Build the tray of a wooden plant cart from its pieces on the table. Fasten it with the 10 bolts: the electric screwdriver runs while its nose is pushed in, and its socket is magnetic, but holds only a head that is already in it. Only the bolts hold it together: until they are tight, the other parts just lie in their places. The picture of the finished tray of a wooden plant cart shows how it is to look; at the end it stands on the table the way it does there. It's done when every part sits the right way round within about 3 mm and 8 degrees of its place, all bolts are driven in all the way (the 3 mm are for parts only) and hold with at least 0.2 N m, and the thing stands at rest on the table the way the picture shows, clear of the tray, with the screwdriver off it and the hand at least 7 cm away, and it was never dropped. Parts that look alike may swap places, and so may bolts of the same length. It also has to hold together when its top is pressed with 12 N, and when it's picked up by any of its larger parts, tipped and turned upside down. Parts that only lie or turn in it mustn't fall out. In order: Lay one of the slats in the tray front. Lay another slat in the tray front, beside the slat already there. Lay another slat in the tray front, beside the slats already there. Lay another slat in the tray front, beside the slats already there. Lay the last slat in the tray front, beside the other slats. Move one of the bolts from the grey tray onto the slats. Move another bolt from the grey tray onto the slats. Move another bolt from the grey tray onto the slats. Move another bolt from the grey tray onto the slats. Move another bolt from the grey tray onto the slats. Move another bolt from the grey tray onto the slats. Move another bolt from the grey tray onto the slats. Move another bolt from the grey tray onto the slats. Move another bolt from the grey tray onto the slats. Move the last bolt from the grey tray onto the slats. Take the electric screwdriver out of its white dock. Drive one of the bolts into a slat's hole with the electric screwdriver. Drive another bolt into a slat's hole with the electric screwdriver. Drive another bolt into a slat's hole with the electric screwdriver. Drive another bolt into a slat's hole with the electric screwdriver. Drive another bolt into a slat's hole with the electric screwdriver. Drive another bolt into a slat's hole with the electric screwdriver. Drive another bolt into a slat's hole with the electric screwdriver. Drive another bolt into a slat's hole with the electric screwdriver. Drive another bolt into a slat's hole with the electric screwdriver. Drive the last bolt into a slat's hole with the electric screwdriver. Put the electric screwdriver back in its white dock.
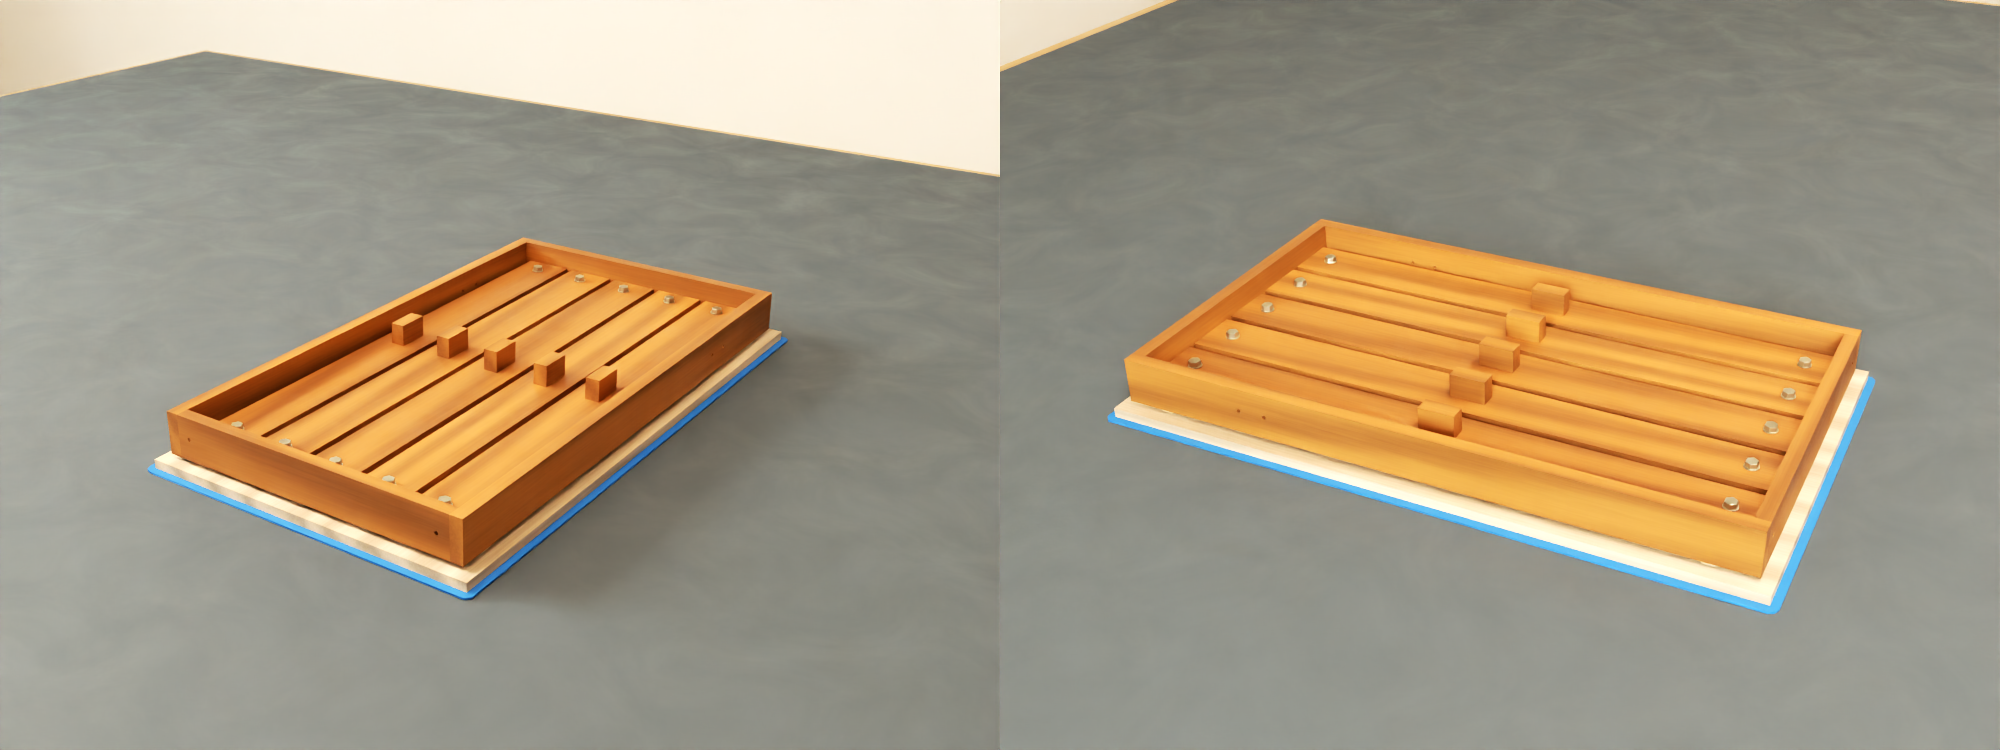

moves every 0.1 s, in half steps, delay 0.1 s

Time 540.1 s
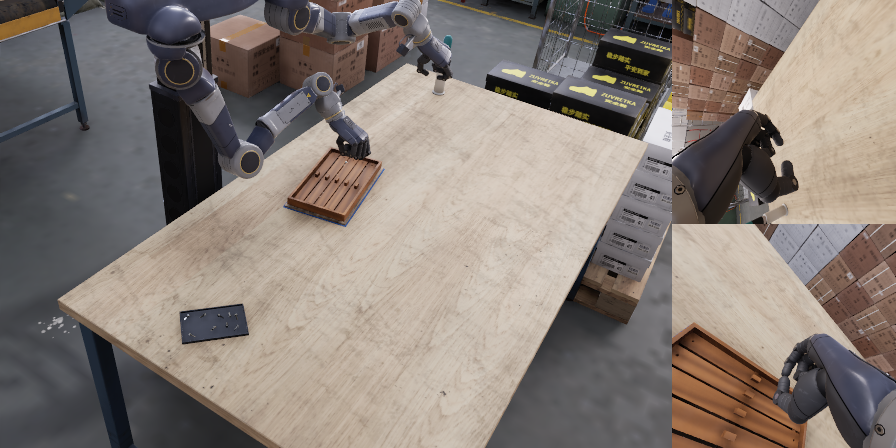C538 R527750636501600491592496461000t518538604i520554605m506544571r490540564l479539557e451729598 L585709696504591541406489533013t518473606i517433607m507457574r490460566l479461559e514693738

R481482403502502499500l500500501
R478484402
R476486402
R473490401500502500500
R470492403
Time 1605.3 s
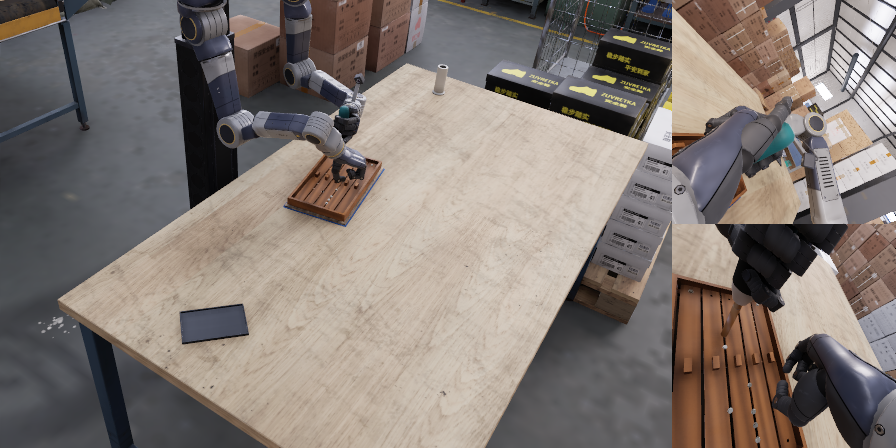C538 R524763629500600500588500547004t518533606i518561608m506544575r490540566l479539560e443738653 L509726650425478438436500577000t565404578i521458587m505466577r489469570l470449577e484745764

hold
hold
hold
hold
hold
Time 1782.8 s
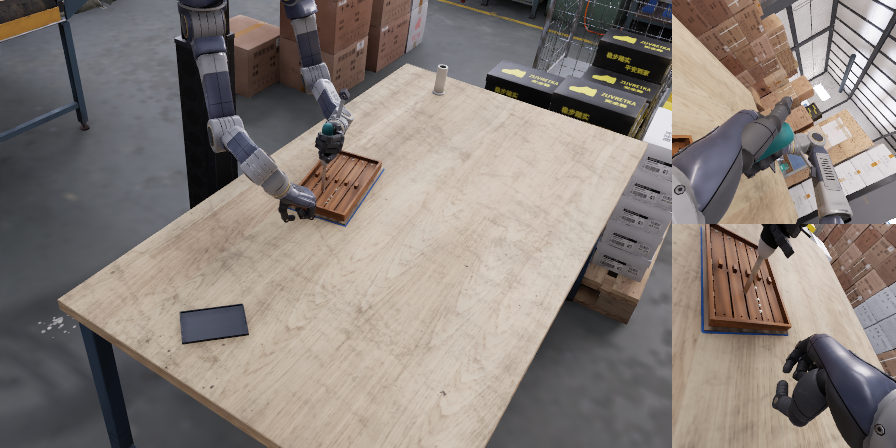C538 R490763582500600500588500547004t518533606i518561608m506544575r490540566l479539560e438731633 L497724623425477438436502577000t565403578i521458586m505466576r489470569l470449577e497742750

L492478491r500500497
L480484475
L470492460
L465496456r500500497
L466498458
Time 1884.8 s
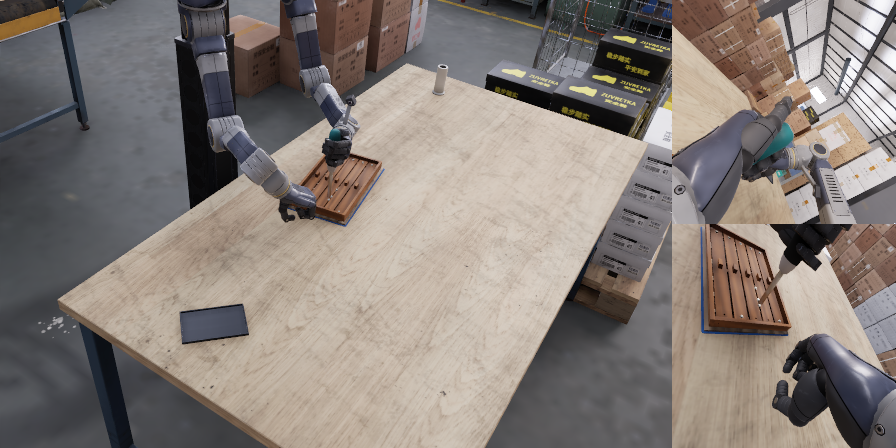C538 R490763582500600500588500547004t518533606i518561608m506544575r490540566l479539560e438730633 L502723613425475439436504577000t565403578i521461584m505469573r489472566l471453576e497739738

L499498503
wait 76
L499498503
L498502501
L498502501
L499502503
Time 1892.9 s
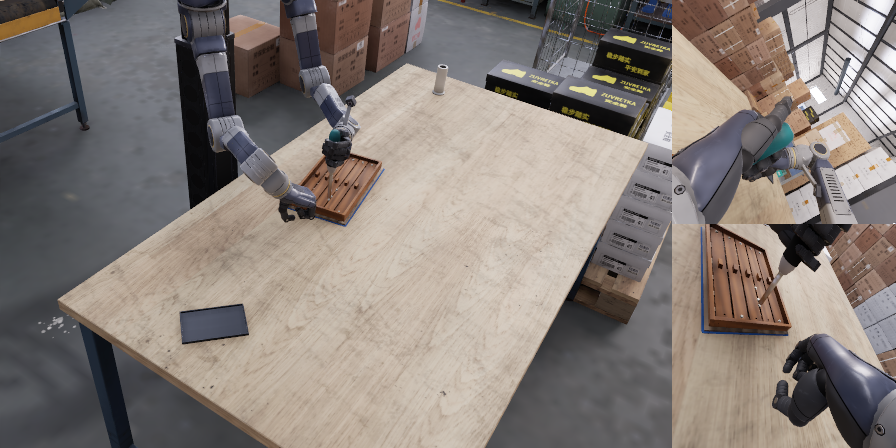C538 R490763582500600500588500547004t518533606i518561608m506544575r490540566l479539560e438730633 L502724613425475439436505577000t565403578i521461584m505469573r489472566l471453576e497739737

L499500503
hold
hold
hold
L499498503
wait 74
L499500503
hold
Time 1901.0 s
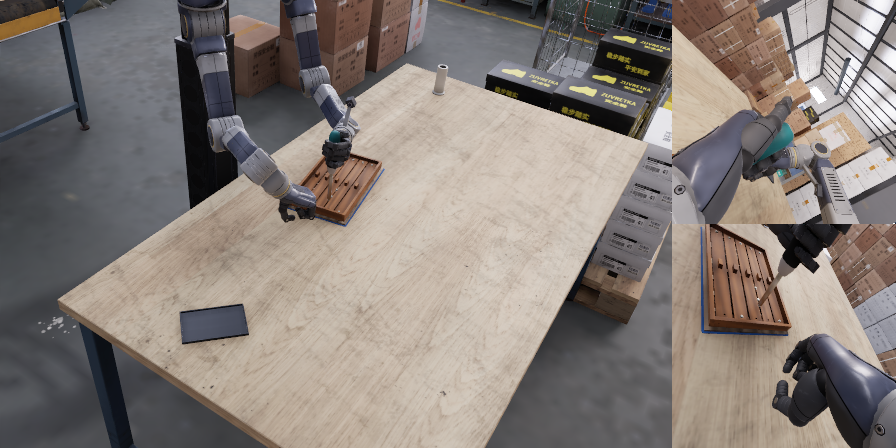C538 R490763582500600500588500547004t518533606i518561608m506544575r490540566l479539560e438730633 L502724613425475439436505577000t565403578i521461584m505469573r489472566l471453576e497739737

L498500501
L498502501
L497502502
L497502502
L498504501
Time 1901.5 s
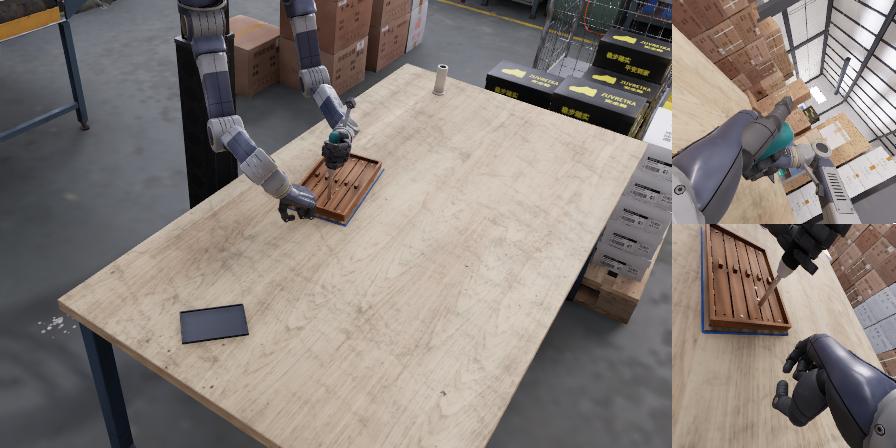C538 R490763582500600500588500547004t518533606i518561608m506544575r490540566l479539560e438730633 L502725613425475439436505577000t565403578i521461584m505469573r489472566l471453576e496739737

hold
L499504503
L499504503
hold
hold
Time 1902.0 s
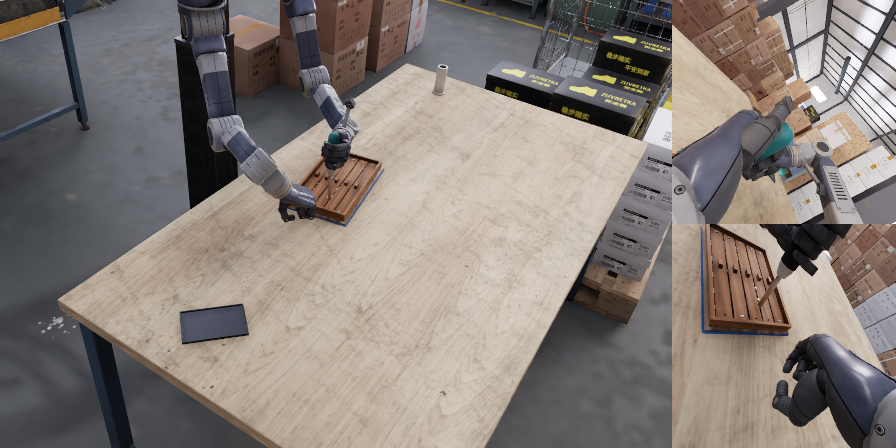C538 R490763582500600500588500547004t518533606i518561608m506544575r490540566l479539560e438730633 L501725613425476439436505577000t565404578i521461584m505469573r489472566l471453576e497739737

hold
L499504503
hold
hold
hold
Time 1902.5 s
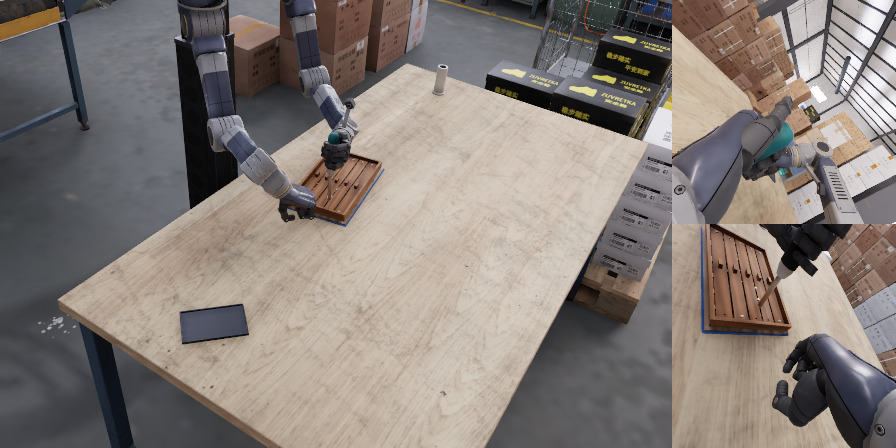C538 R490763582500600500588500547004t518533606i518561608m506544575r490540566l479539560e438730633 L501725613425476439436505577000t565404578i521461584m505469573r489472566l471453576e497739737

hold
hold
L500506504
hold
hold
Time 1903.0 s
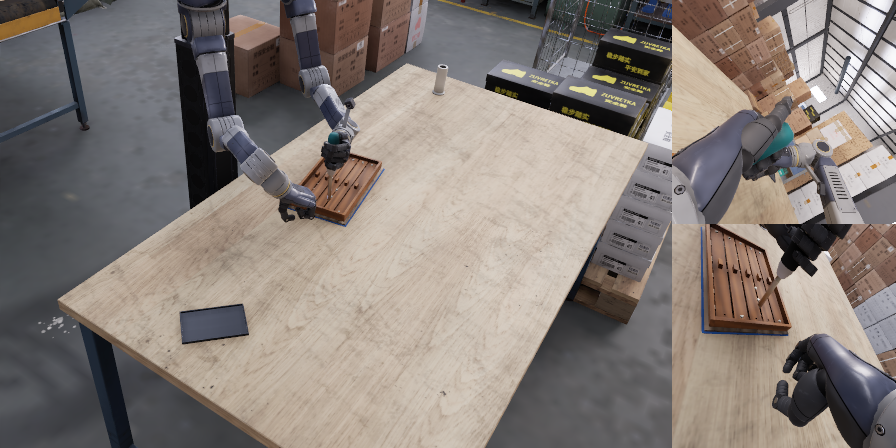C538 R490763582500600500588500547004t518533606i518561608m506544575r490540566l479539560e438730633 L501726613425476439436505577000t565404578i521461584m505469573r489472566l471453576e497739737

hold
hold
hold
hold
L499502503
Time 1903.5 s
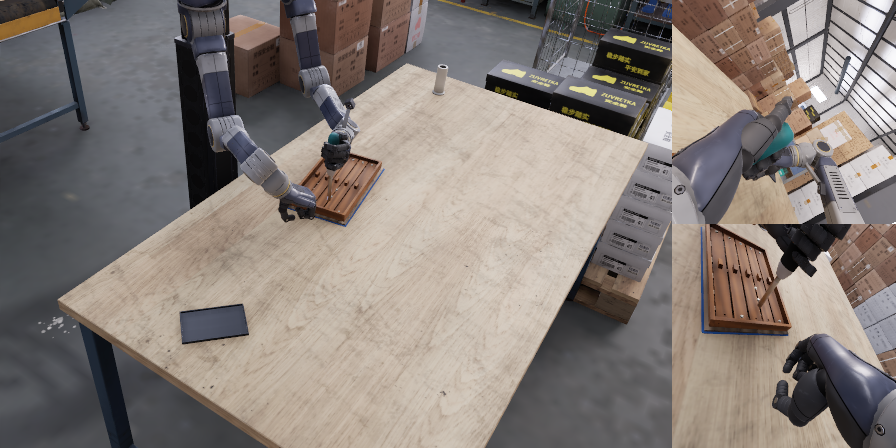C538 R490763582500600500588500547004t518533606i518561608m506544575r490540566l479539560e438730633 L501726613425476439436505577000t565404578i521461584m505469573r489472566l471453576e496739737

L499498503
L502498503
L503498505
hold
hold
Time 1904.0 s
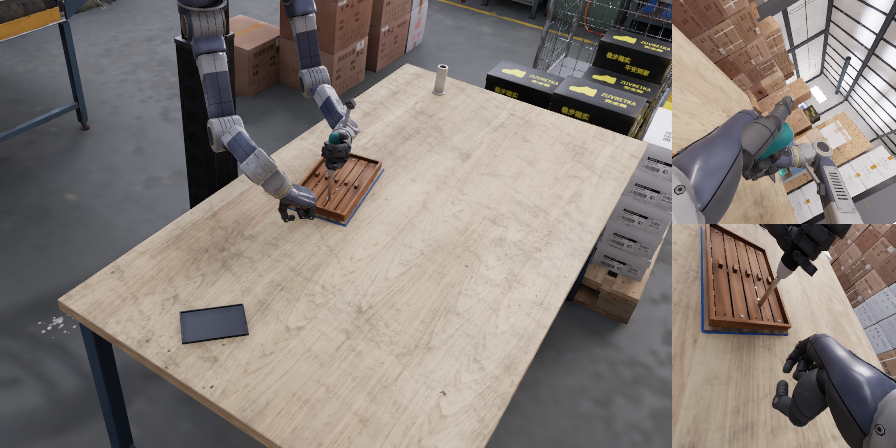C538 R490763582500600500588500547004t518533606i518561608m506544575r490540566l479539560e438730633 L502726613425476439436505577000t565404578i521461583m505469573r489472566l471453576e496739737

hold
hold
hold
L499498503
hold
hold
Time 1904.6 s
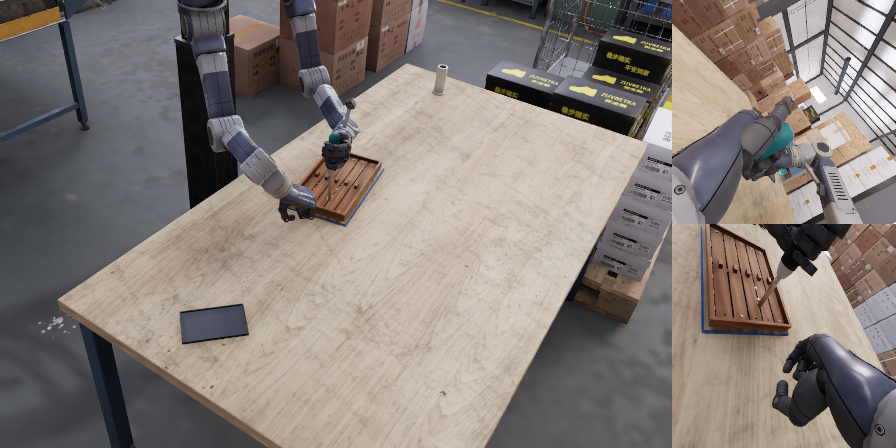C538 R490763582500600500588500547004t518533606i518561608m506544575r490540566l479539560e438730633 L502725613425475439436505577000t565404578i521461584m505469573r489472566l471453576e496739737

hold
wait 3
Lm500498494
hold
hold
hold
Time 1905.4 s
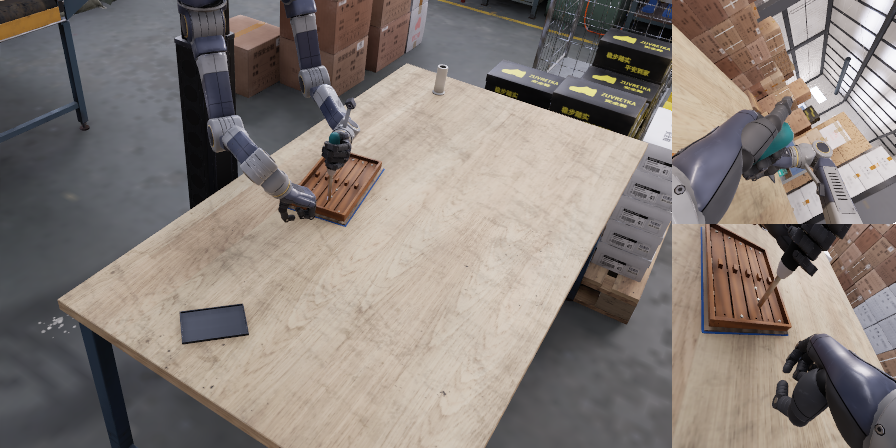C538 R490763582500600500588500547004t518533606i518561608m506544575r490540566l479539560e438730633 L502725613425475439436505577000t565404578i521461583m505469573r489472566l471453576e496739737

hold
hold
hold
hold
hold
hold
